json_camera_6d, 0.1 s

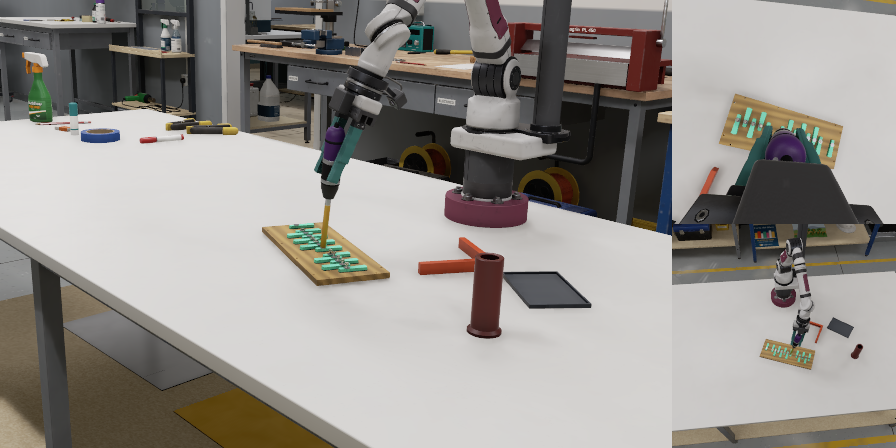R -13 -88 1374, -39 89 21, -51 -40 76, 32. Camera 1213, 2 -96 -27
{"arm": {"position": [-0.013, -0.088, 1.374], "rotation": [-0.764, -0.193, -0.615, -0.510, -0.403, 0.760], "gripper": 0.032}}

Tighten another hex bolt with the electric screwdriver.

{"arm": {"position": [-0.007, -0.083, 1.363], "rotation": [-0.748, -0.179, -0.639, -0.508, -0.464, 0.725], "gripper": 0.026}}
